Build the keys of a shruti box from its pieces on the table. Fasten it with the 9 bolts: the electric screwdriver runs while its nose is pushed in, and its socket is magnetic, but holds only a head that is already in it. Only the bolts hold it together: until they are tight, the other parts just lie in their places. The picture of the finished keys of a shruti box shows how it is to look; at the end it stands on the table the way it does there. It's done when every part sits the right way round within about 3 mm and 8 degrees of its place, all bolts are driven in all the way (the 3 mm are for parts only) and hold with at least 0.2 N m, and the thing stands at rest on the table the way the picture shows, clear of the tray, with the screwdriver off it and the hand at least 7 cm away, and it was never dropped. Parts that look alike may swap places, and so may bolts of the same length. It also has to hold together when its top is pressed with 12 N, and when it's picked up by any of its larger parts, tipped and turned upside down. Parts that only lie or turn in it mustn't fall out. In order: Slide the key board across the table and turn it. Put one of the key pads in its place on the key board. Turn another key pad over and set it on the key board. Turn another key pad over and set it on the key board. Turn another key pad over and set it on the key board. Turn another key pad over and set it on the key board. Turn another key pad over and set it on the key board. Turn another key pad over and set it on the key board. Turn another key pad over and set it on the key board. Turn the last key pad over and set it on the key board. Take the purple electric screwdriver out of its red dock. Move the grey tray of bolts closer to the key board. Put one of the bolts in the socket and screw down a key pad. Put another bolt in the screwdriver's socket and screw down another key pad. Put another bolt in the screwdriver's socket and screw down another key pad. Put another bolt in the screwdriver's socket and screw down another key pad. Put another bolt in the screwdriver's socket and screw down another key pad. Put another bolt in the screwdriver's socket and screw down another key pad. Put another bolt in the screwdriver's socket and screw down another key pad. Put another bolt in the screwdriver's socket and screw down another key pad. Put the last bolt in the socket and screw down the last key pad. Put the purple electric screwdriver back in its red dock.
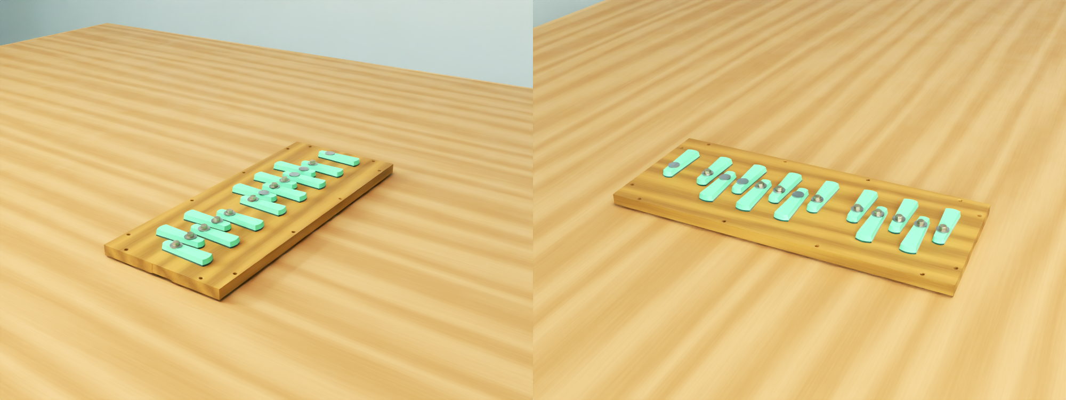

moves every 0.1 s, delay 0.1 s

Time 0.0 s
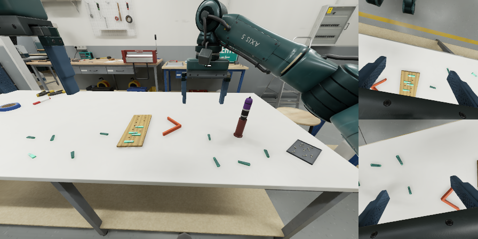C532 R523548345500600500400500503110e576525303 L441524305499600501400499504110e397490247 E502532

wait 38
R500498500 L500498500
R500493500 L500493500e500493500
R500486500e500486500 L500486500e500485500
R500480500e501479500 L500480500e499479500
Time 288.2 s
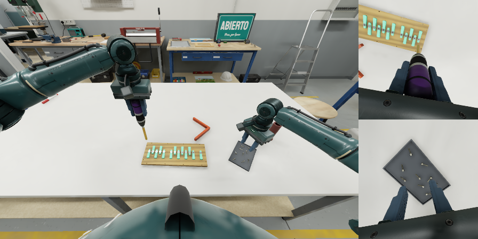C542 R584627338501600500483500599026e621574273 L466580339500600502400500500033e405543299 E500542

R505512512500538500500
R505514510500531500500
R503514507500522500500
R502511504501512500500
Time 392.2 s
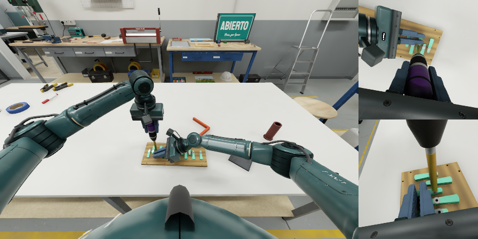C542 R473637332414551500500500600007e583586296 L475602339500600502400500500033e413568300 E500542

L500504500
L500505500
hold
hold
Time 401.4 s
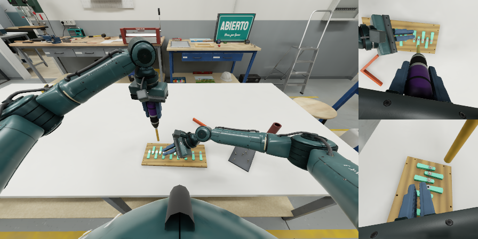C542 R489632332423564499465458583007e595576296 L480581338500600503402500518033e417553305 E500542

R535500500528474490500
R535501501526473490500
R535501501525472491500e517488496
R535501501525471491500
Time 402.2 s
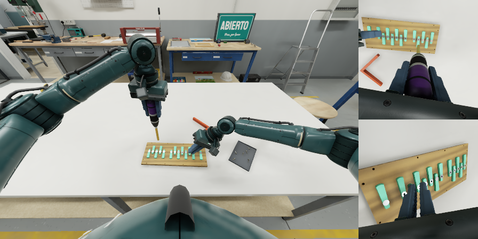C542 R521632333445584500418446481007e610565290 L480580338500600503402500518033e417552306 E500542

R535501501518467491500e511488493
R536501500517466490500
R536501500517466490500
R536501500515465491500
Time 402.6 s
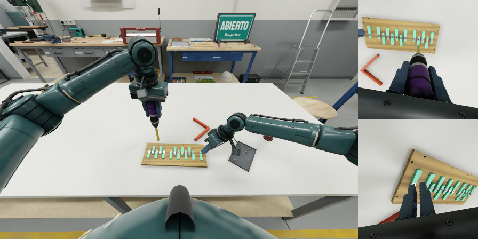C542 R536633333458591499435470430007e615562286 L480581338500600503402500518033e417553305 E500542

R536500500514464490500
R535501500513464490500
R536501501511463490500e508491494
R537501501510463490500
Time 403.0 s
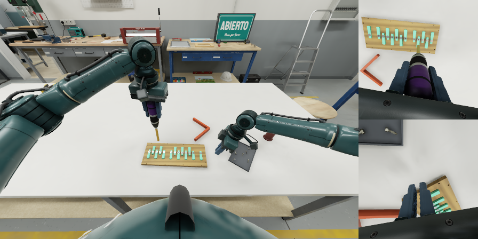C542 R552633333472596500480494402007e620558282 L480580338500600503402500518033e417553305 E500542

R536500501508463491500
R536499501507462491500
R536499501506462490500
R535500501504462490500e505492495
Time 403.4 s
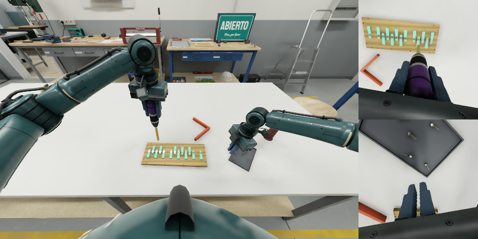C542 R571632333488599500543505410007e623555279 L480580338500600503402500518033e417553305 E500542

R532502502503465491500
R527505501502471493500
R519508500501480495500
R509508500500490497500
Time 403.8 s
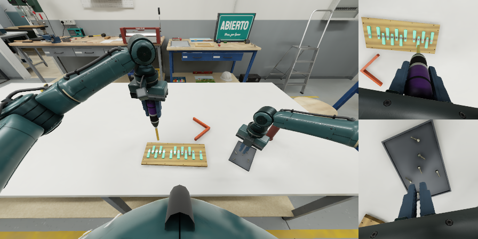C542 R582634334499600500576501435007e625554277 L480580338500600503402500518033e417552306 E500542

R502506500
hold
hold
hold
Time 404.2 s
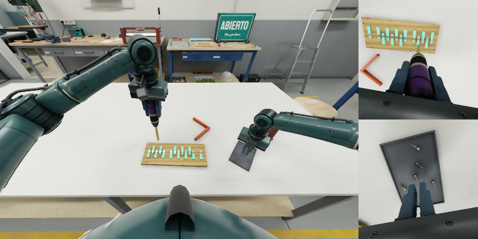C542 R583636334500600500579500439007e624554277 L480580338500600503402500518033e417552305 E500542

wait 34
R500501500
R500503501
R501507501
R501511500
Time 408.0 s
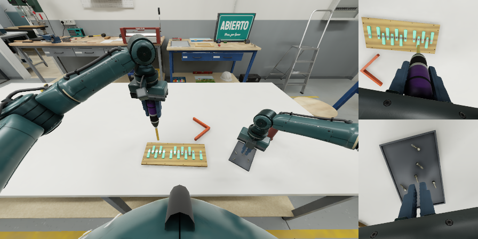C542 R583637334500600500579500439007e624555277 L480580338500600503402500518033e417552305 E500542

R500512500
R499511501
R500509501
R500506500
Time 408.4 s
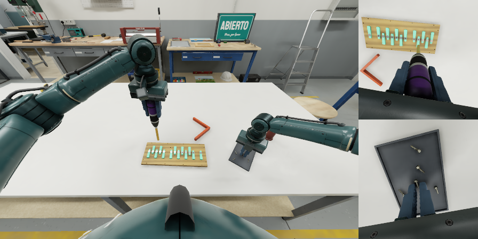C542 R583642334500600499579500439007e623557278 L480580338500600503402500518033e417552305 E500542

hold
R500501500
R500500501501500500493
hold
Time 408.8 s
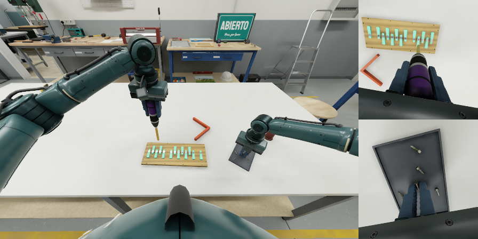C542 R583643335500600500579500439003e623557279 L480580338500600503402500518033e417552306 E500542

R500500500
hold
hold
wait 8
R500499500 L500499499e498496500
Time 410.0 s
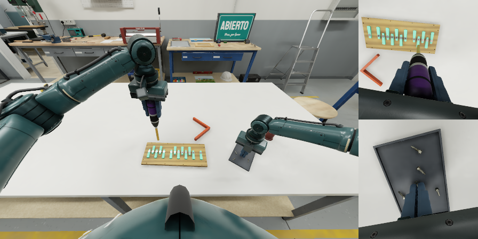C542 R583643335500600500579500439002e623557278 L480580338500600503402500518033e417552305 E500542

R500494499e500495501 L500499498
R498488500500502501500 L500499498499500500500
R495484501500506502500
R491485500500512504500
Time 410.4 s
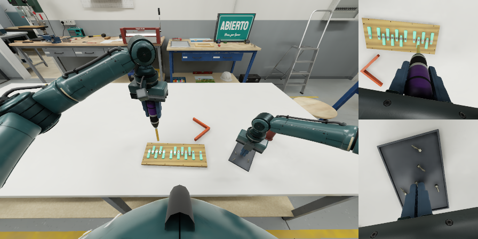C542 R582639335499600500577501436002e623556278 L480580338500600502402500518033e416551305 E500542

R483488501500521508500
R475493500499529511500
R472497500497533513500
R471498501496535514500
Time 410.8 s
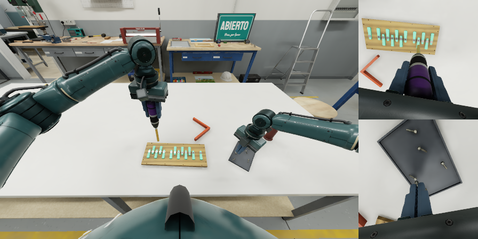C542 R572635335484599502544509411002e624556277 L480580338500600502402500518033e416551305 E500542

R470497502495535514500e499503501
R470497502493534515500
R471497502491533515500
R472499501489533515500
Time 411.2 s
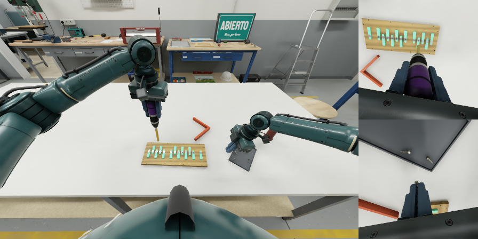C542 R559634336465593505491502400002e623558277 L480580338500600502402500518033e417551305 E500542

R472498500488533516500
R473496500487531516500
R472496500485530516500e497505502
R471496501483530516500
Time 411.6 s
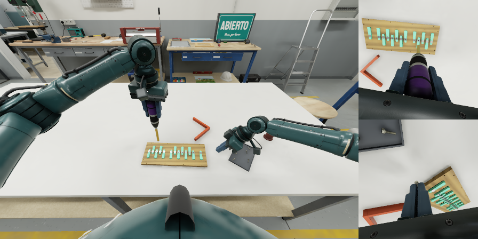C542 R546633336447584509448476418002e622562278 L480580338500600502402500518033e416551305 E500542

R471496501481529516500
R472497500480528517500
R473497499479527517500
R473496499478525517500
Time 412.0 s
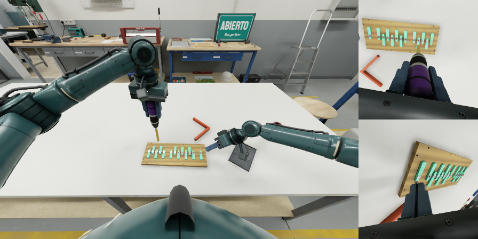C542 R534631336431572511431440459002e620566278 L480580338500600502402500518033e416551305 E500542

R472495499477523518500e494510503
R472496499476522518500
R472497500474521518500
R473496502473520518500
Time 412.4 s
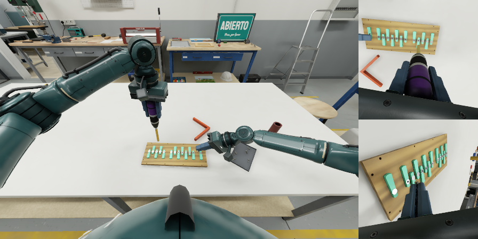C542 R521629336418556513445417509002e617572280 L480580338500600502402500518033e416551305 E500542

R472495501473518518500
R473495500472516518500
R473495500471515518500
R472495500470513518500e484528496
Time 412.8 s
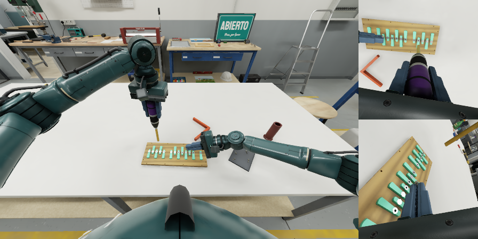C542 R509627336409538515476421556002e611580280 L480580338500600502402500518033e416551305 E500542

R472495501469511519500e480535491
R473496500469510519500e477537488
R474495500469508519500e475534487
R474495500469507518500e472533487
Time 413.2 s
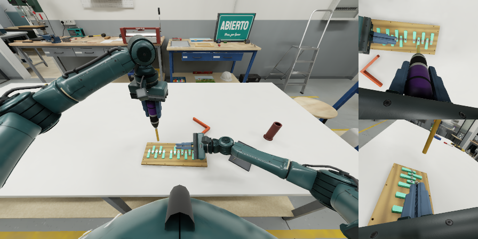C542 R497625337403518516506455589002e601596276 L480580338500600502402500518033e416551305 E500542

R474496500470505518500
R475496500473503516500e470523492
R477496502481501511500e472519494
R480498502489501506500
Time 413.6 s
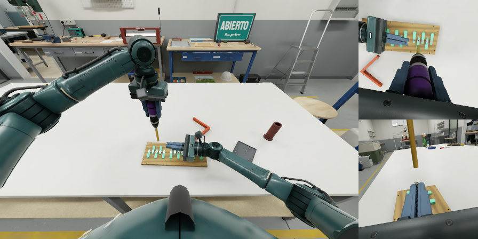C542 R486623337401501516516495599002e588606273 L480580338500600502402500518033e417551305 E500542

R485499501495501503500
R491500501
R496500501
hold
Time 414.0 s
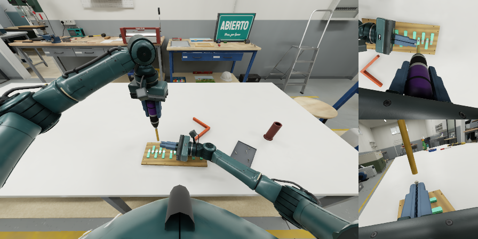C542 R481623338402500517517500598002e584607273 L480580338500600502402500518033e417551305 E500542

hold
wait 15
R498498500
R497496500
R497496500
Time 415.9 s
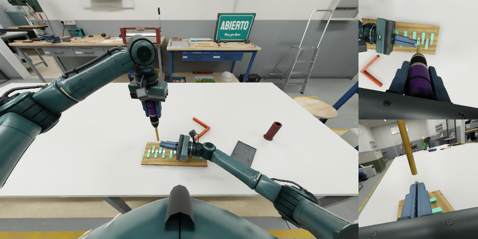C542 R481622338402500517517500598002e584607274 L480580338500600502402500518033e417551305 E500542

R497497500
R497497500
R498497500
R499497500
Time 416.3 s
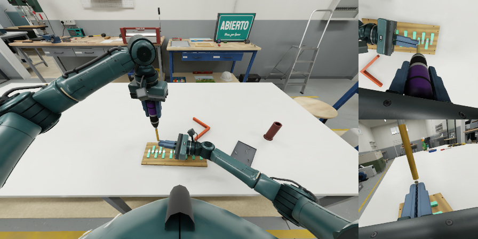C542 R480621338402500517517500598002e584607274 L480580338500600502402500518033e417551305 E500542

R499497501
R498497501
hold
R497498500
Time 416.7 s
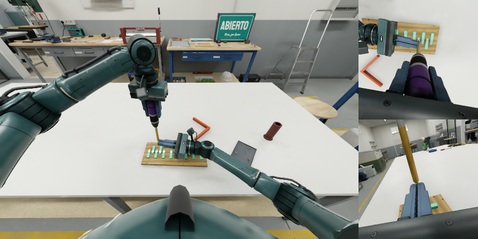C542 R479620338401500517517500599002e584606275 L480580338500600502402500518033e417551305 E500542

R497499500500500499500
R499499500499499494500
R502499499498499489500
R503499499499500490500
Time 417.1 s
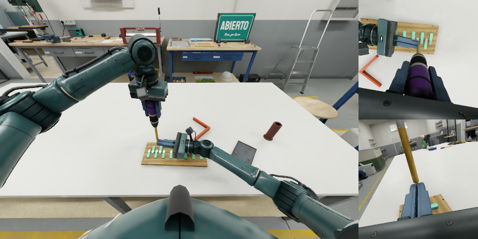C542 R479620338402510517517500599002e588602279 L480580338499600502402499518033e417551305 E500542

R503499500499500495500 L501500500500503499500e497496499
L501500500500521499500e492480498
R500498500500500500500 L501500499500540500500e491469496
L501500498500548500500e495478497
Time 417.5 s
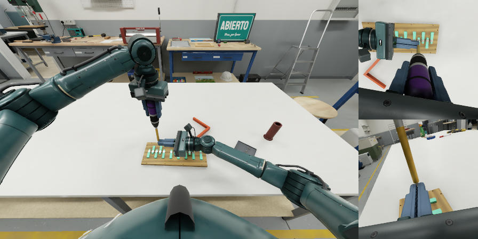C542 R480620338402515517517500599002e590599281 L480579338501600502408500539033e415543305 E500542

Re499497499 L501500499500549500500
R500498500 L501500499500549500500
L500501498500542500500
L500502499500508500500
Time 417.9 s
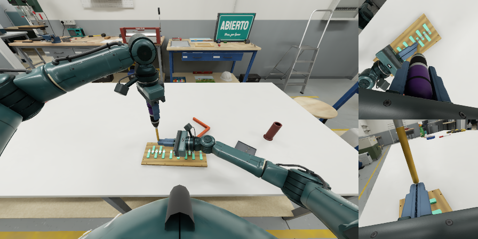C542 R480620338403515517517500599001e590599281 L481580337500600502458498591033e414541305 E500542

L499501501500470500500
L499501501500453500500
L499501501500454500500
L499501500500472500500
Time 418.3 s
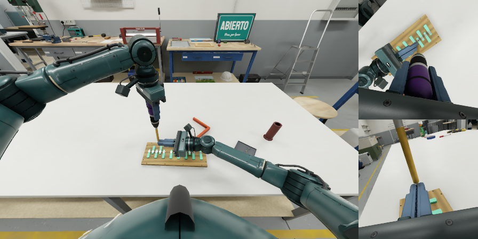C542 R480620338403515517517500599001e590599281 L480580337500600502420499560033e414542304 E500542

L500501500500490500500
hold
hold
hold
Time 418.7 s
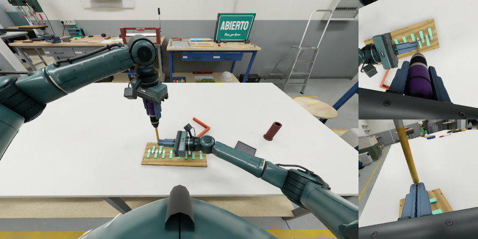C542 R480620338403515517517500599001e590599281 L480580337500600502415499553033e414542305 E500542

hold
hold
R500499500500500500514
R500499500500500500508
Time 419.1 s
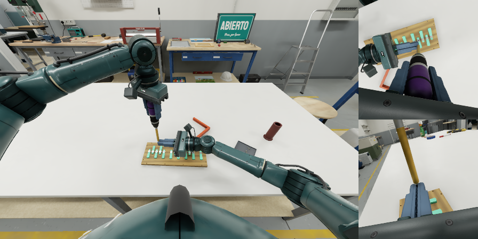C542 R480620338403515517517500599001e590598282 L480580337500600502415499553033e414542305 E500542

hold
hold
R501501499500500500497
R503502499
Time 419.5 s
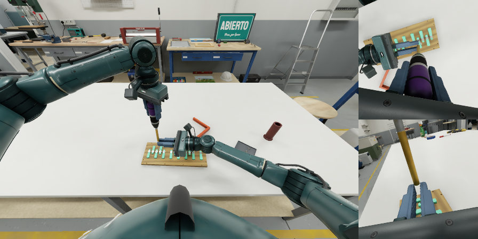C542 R480620338403515517517500599009e590598282 L480580337500600502415499553033e414542304 E500542

R506503500500500499500
R508508502499500495500
R507516505498500489504
R501522509497500484507
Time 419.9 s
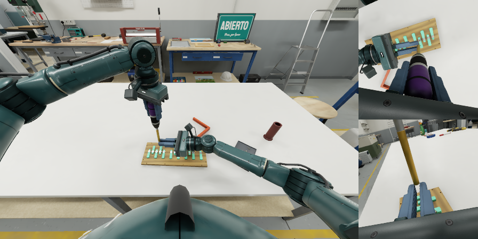C542 R482622338404521516517500599002e592595284 L480581337501600502415500553033e414542304 E500542

R495526513496500479500
R494525513497500481500 L499502500500497500500
R496521511498501485500 L499506500500494500500
R497516505498501491500 L500513499500490500500
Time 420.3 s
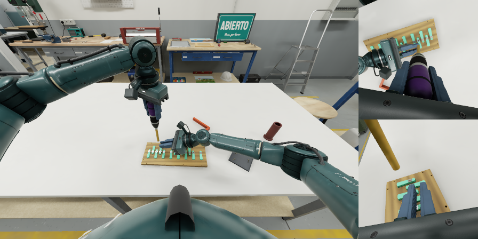C542 R480634344414549515517500599008e586582297 L480582337500600502413499549033e414543304 E500542

R498510502 L499520499500485499500
R498507500500500499500 L499524500500483499500
R498504500 L499524501500483500500
L500521501501486500500
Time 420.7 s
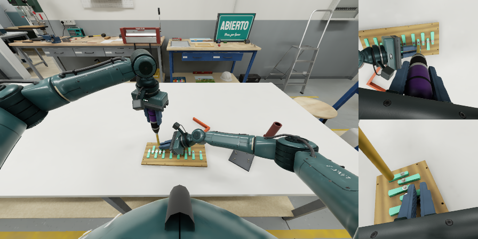C542 R479637345415551515517500598008e584582298 L480592338500600502404500527033e413548304 E500542

L500517500500490500500e499505499
L500511500500495500500
L500505500
L500502500
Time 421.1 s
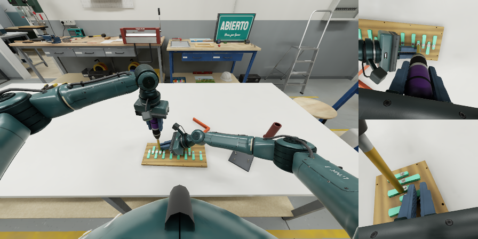C542 R479638345415551515517500598008e584582298 L480598338500600503402500518033e412551304 E500542

hold
hold
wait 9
L500500499
L500502499
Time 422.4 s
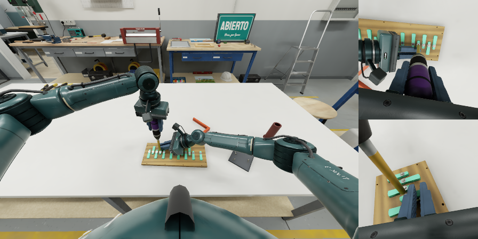C542 R479638345415551515517500598008e584582298 L480599338500600503402500518033e412551304 E500542

L500502499
L500502500
L500502500
hold
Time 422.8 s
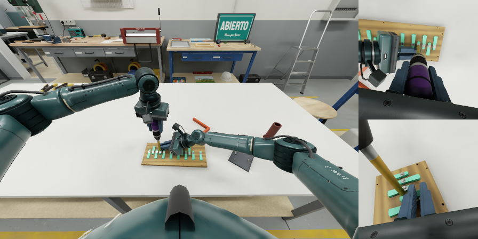C542 R479638345415551515517500598008e584582298 L480600338500600503402500518033e412552303 E500542

L501499500
L501499501
L500500501
L499500501
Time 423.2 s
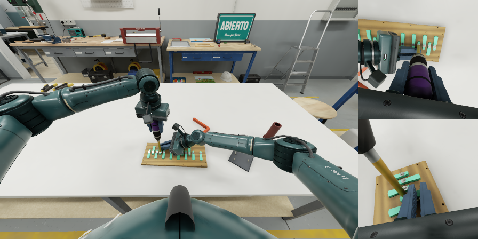C542 R479638344415551515517500598008e584582298 L480600338500600503402500518033e412552304 E500542

L498499500
L499499499
L500500499
L501500500
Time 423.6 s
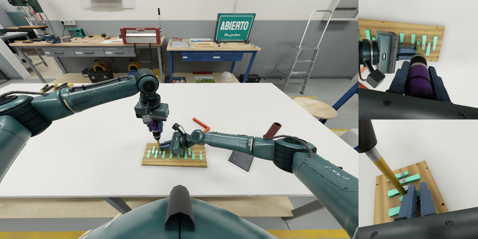C542 R479638345415551515517500598008e584582298 L480600338500600503402500518033e412552303 E500542

hold
L501500500
L500500500
L500500500
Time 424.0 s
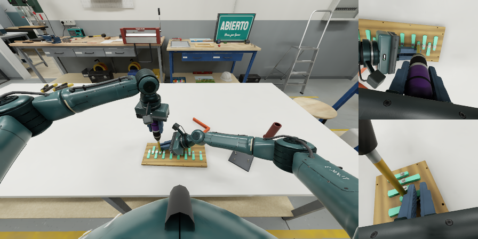C542 R479638345415551515517500598008e584582298 L480601338500600503402500518033e412552303 E500542

L500500500
L500500500
L500500500
L500501500
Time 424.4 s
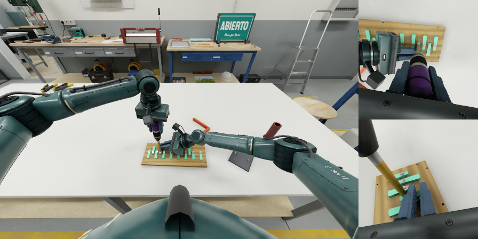C542 R479638345415551515517500598008e584582298 L480601338500600503402500518033e412552303 E500542

hold
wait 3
L500500500
hold
L500501500
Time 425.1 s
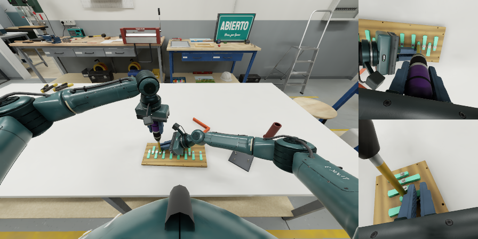C542 R479638345415551515517500598008e584582298 L480602338500600503402500518033e412552303 E500542

hold
L500500500
L500500500
hold
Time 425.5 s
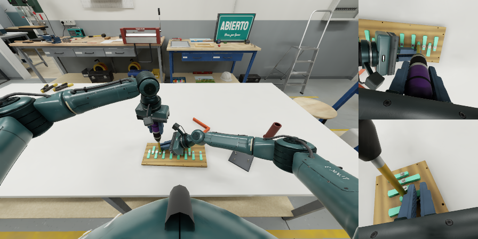C542 R479638345415551515517500598008e584582298 L480602338500600503402500518033e412553303 E500542

L500500500
L500501500
hold
hold
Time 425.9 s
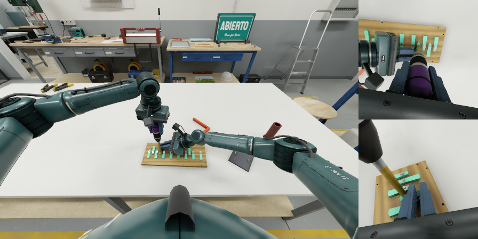C542 R479638345415551515517500598008e584582298 L480603338500600503402500518033e412553303 E500542

hold
hold
hold
Le515562494
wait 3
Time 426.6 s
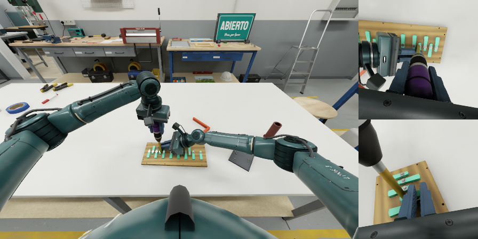C542 R479637344415551515517500598008e584582298 L480602338501600503402500518032e416568302 E500542

hold
hold
hold
hold
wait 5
